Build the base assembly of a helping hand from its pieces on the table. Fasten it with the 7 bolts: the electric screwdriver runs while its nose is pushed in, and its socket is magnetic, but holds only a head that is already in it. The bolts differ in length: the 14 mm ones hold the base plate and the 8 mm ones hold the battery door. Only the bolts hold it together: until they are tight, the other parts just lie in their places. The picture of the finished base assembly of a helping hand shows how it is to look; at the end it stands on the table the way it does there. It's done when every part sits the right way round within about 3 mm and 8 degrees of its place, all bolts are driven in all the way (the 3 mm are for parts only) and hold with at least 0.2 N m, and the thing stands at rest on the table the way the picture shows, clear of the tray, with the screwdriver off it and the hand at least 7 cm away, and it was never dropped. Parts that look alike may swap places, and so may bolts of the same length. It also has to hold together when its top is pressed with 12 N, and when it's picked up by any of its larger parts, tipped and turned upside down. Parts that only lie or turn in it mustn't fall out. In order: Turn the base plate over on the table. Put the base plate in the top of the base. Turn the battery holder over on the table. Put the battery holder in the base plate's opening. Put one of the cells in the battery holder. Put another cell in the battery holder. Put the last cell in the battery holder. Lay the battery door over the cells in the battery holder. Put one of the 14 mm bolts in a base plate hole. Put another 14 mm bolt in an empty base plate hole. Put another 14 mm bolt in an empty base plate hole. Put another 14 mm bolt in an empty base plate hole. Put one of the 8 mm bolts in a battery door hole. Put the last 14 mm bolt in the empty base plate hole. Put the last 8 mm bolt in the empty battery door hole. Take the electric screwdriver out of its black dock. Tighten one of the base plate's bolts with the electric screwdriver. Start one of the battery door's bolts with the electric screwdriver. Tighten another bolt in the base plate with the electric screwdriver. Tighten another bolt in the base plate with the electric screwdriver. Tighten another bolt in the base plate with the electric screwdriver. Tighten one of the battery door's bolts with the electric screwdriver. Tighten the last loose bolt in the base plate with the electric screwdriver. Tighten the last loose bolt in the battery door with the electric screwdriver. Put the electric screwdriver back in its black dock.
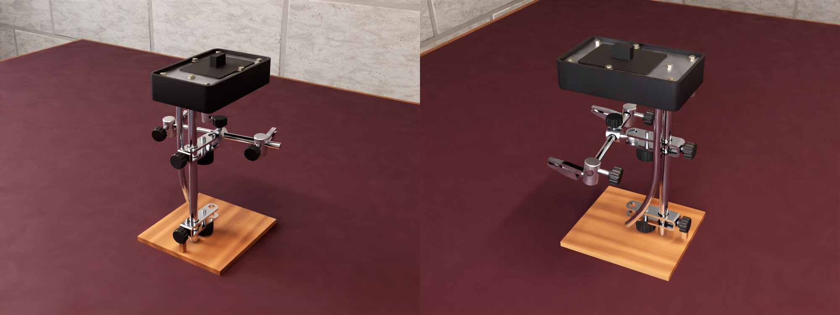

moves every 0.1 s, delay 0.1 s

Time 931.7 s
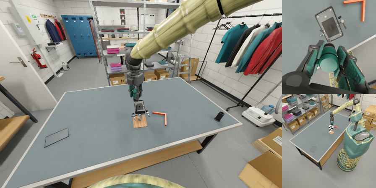C537 R492590370500600502582501443032e569474297 E511536

hold
hold
R500504500
hold
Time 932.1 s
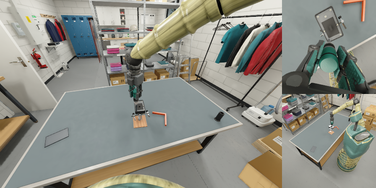C537 R492590370500600501582501443032e569474297 E511536

hold
R500504500
hold
hold
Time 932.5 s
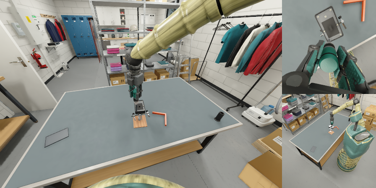C537 R492590370500600501582501443032e569474297 E511536

R500504499
hold
hold
R500504500
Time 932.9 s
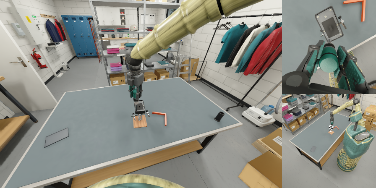C537 R493590370500600502582501443032e569474297 E511536

hold
Re504505506
hold
hold
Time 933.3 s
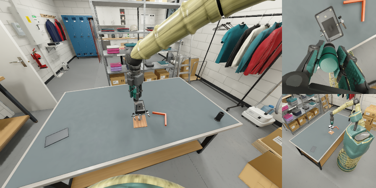C537 R492590370500600502582501443032e569474297 E511536

hold
R500502500
R500497500
R500492500
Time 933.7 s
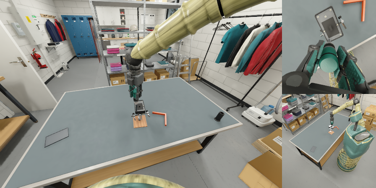C537 R493590370500600501582501443032e570475297 E511536

R500489499
R502485501
R506487505
R513492512
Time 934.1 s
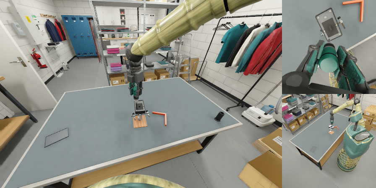C537 R493585370500600501582501443032e571474296 E511536

R521497521
R524499523
R520500518
R513500511
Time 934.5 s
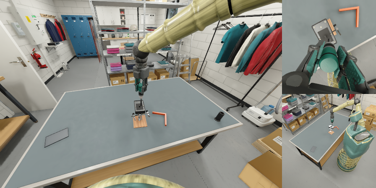C537 R502584378500600501582501443032e576476297 E511536

R505499505
hold
hold
hold
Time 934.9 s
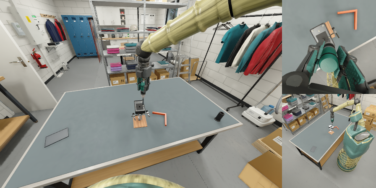C537 R504584381500600501582501443032e578477299 E511536

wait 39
R500500500
R501504502
R502508504
R502509503
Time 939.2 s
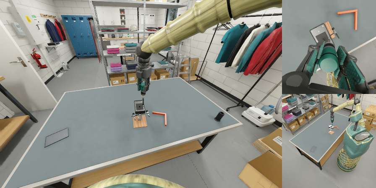C537 R505586381500600501582501443032e578477299 E511536

R501507501
R500503500
hold
hold
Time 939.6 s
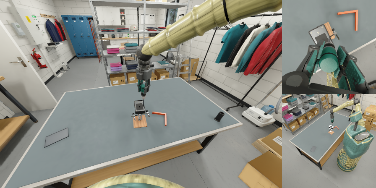C537 R505588382500600501582501443032e578479301 E511536

hold
hold
hold
hold
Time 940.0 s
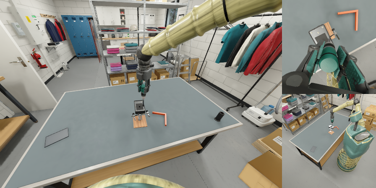C537 R505588382500600501582501443032e578479301 E511536

hold
hold
hold
R500499499
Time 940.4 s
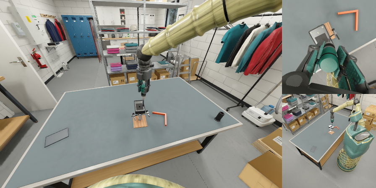C537 R505588382500600501582501443032e578479301 E511536

R500501499
R500503499
R500505500
R500506500
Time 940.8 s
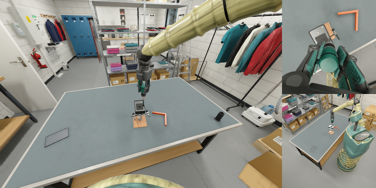C537 R505589382500600501582501443032e578479301 E511536

hold
hold
hold
R500505500
